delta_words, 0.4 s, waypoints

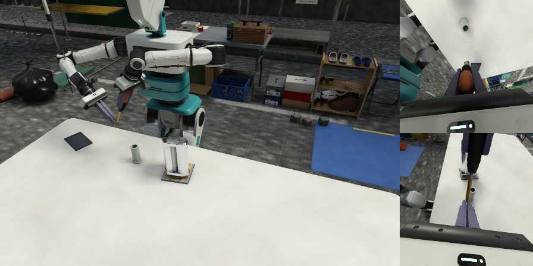R -428 706 1110, 63 69 -35, -48 0 -88, 2. L -358 590 1073, -44 87 24, -53 -4 -85, 30. Base. Camera 887, -1 58 82, 100 2 0

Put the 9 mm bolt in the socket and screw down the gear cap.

R left 1 tipaway 0 open 15 L up 1 away 1 tipaway 0 close 10 B500500500
